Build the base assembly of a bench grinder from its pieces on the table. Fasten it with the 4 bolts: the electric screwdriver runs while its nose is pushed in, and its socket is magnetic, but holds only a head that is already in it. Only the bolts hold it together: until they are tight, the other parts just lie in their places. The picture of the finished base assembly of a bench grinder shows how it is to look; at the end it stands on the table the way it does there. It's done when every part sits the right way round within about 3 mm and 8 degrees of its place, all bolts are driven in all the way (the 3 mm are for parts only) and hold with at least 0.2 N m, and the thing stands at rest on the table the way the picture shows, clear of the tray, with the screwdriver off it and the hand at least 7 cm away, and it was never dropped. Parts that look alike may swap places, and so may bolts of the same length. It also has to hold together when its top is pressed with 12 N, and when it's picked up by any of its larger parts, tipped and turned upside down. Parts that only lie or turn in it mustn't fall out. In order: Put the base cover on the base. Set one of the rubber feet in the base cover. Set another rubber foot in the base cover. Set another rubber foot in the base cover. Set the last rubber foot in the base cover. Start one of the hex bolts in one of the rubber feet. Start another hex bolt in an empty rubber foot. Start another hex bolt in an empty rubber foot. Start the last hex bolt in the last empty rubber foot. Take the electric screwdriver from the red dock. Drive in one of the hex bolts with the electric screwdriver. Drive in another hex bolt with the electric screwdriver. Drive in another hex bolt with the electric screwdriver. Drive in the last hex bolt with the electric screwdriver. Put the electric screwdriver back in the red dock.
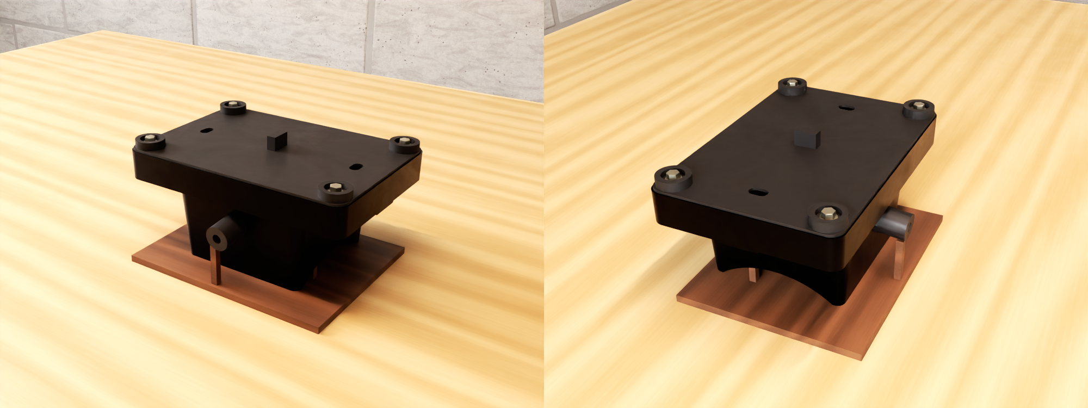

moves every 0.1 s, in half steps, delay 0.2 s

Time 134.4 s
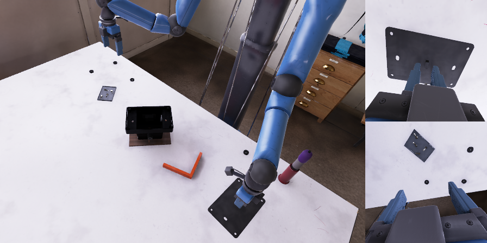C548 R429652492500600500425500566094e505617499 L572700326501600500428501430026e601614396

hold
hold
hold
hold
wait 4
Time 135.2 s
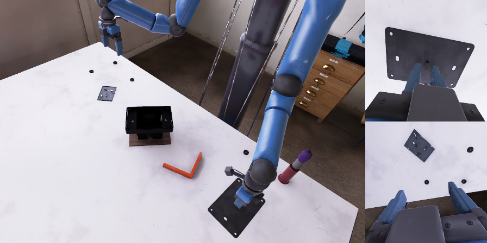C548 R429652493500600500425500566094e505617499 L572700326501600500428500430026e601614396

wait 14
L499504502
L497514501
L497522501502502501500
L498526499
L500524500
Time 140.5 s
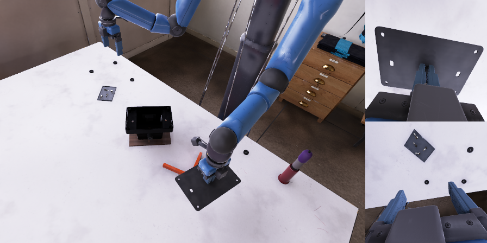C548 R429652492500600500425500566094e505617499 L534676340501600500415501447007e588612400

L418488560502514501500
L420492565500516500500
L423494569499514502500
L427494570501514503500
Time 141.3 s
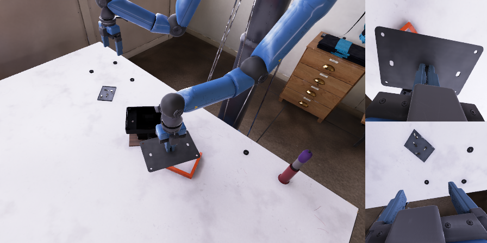C548 R429652492500600500425500566094e505617499 L499674370501600500406501467007e570606407

L448492591499514502500
L452492592502514501500
L458494593502514501500
L461496597500514500500
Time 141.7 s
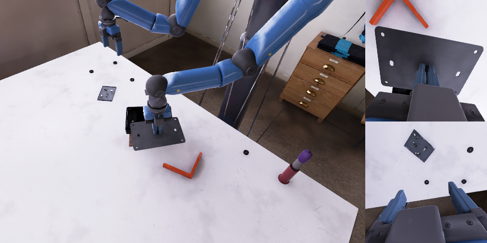C548 R429652492500600500425500566094e505617499 L487674390501600500403501477007e563603414

L465504592500512500500
L472516582500510500500
L483522554502506501500
L495524522502504501500
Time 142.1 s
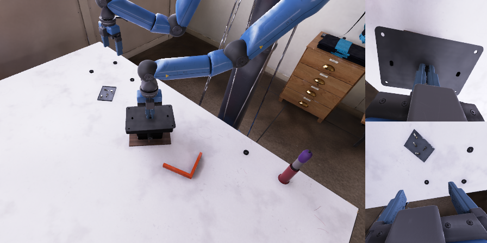C548 R429652492500600500425500566094e505617499 L480675408501600500401501485007e558601420

L500518504
hold
hold
hold
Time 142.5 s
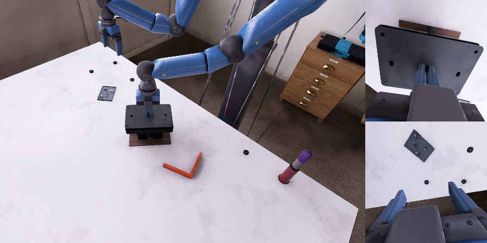C548 R429652492500600500425500566094e505617499 L479680414501600500401501488007e555598423

hold
hold
hold
hold
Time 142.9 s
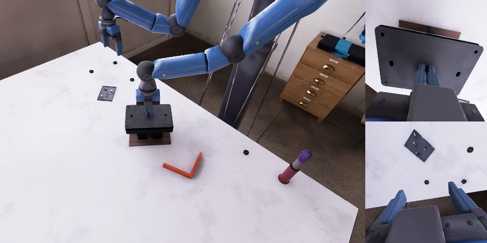C548 R429652493500600500425500566094e505617499 L479680414501600500401501488007e555598423

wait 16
L500498500
L503502499
L503508499
L503510499
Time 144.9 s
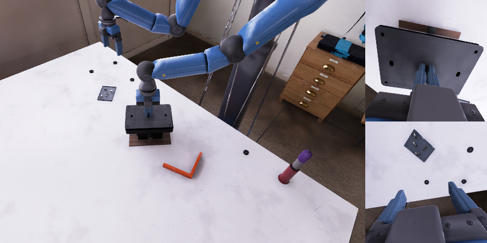C548 R429652492500600500425500566094e505617499 L479680413501600500401501488007e555598423

L501504498
L500500500
hold
hold
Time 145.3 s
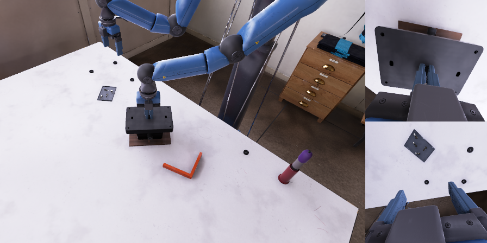C548 R429652492500600500425500566094e505617499 L479682413501600500401501488007e554598422

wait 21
L501496498
L503496499
hold
hold
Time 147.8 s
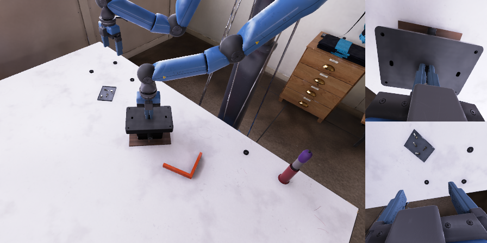C548 R429652492500600500425500566094e505617499 L479682413501600500401501488007e554598422

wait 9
L500498500500502500500
hold
L500496500
hold
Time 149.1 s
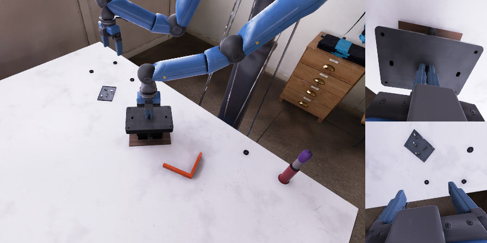C548 R429652492500600500425500566094e505617499 L479682413501600500401501489007e554598422

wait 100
L501498503
hold
L500498504500498500500
hold
hold
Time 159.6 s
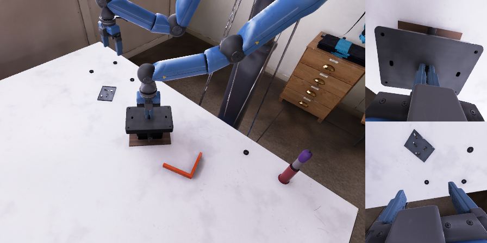C548 R429652492500600500425500566094e505617499 L479682413500600500401501489007e554598423

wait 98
L501498498
hold
hold
hold
hold
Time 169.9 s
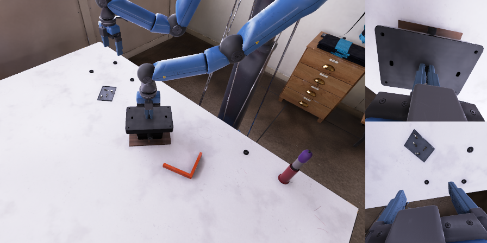C548 R429652493500600500425500566094e505617499 L479682413500600500401500488007e554598423

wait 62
L502500501500500500517
hold
hold
hold
hold
hold
L500496500
L498484499
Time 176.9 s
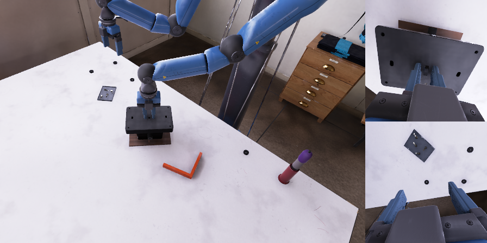C548 R429652493500600500425500566094e505617499 L479683413501600500401501488024e555598423

L503472493
L518462475500504500500
L535462456500506500516
L554480439500510500500
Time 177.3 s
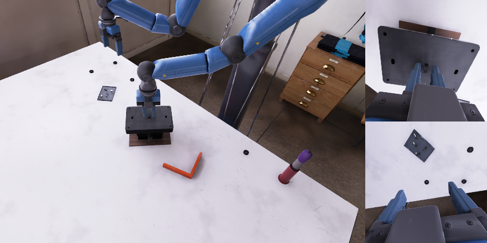C548 R429652493500600500425500566094e505617499 L480678412500600500401501488024e558601422

L569498428500512500500
L578504430500512500500
L579506437498512499500
L583510441499514497500
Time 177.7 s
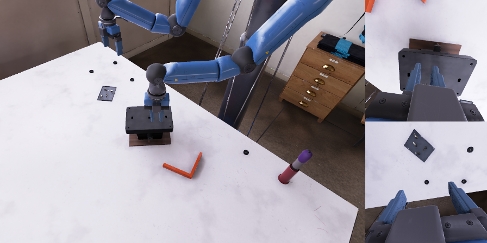C548 R429652492500600500425500566094e505617499 L492674398500600501400500496030e572610418

L587514447501514498500
L590518451500512500500
L595522455498512499500
L596524462498512499500
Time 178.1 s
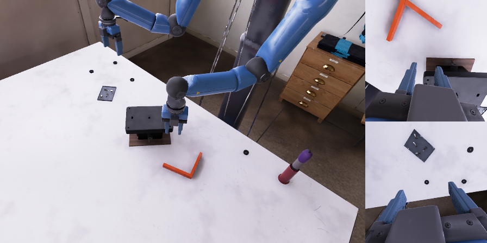C548 R429652493500600500425500566094e505617499 L511677386500600501400500506040e587616417

L595526468498514499500
L596526477500514500500
L597528484501512498500
L598528491499512497500
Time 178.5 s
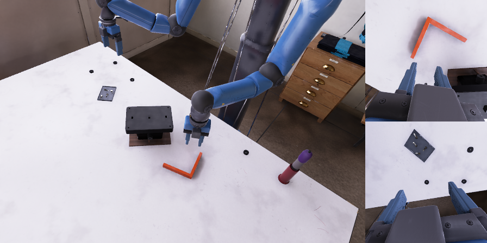C548 R429652492500600500425500566094e505617499 L530682378500600500401500515040e598620420

L600526497498514499500
L600524501500514500500
L600524507500514500500
L601522515498516499500
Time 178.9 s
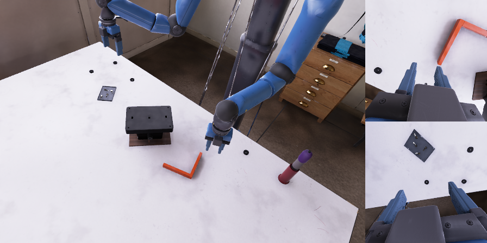C548 R429652492500600500425500566094e505617499 L555688376500600500404500527040e616622430

L599518523498516499500
L597512533498516499500
L591510541499516497500
L579520544499514497500
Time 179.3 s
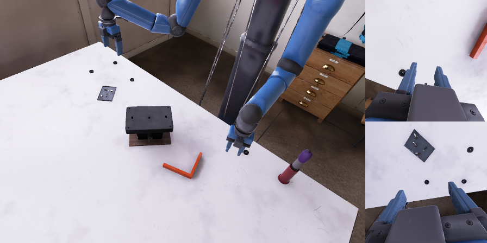C548 R429652492500600500425500566094e505617499 L577693380500600500407500538040e626620445

L558530537500510500500
L532532521500506500500
L511528505
L501516498
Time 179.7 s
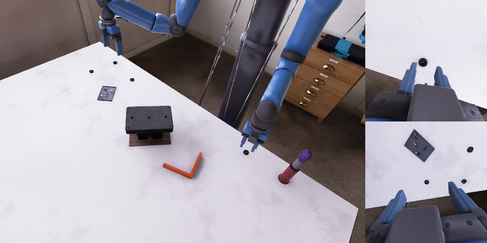C548 R429652493500600500425500566094e505617499 L592698389500600500412500547040e630618456

hold
L500498500
hold
hold
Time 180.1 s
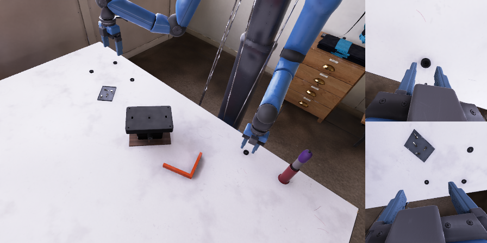C548 R429652492500600500425500566094e505617499 L593701389501600500412501547040e630618455

hold
hold
hold
hold
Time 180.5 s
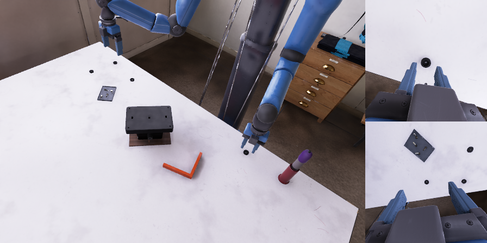C548 R429652493500600500425500566094e505617499 L593701389501600500412501547040e630618455

L500504500
L499512497
L500518496
L500524496
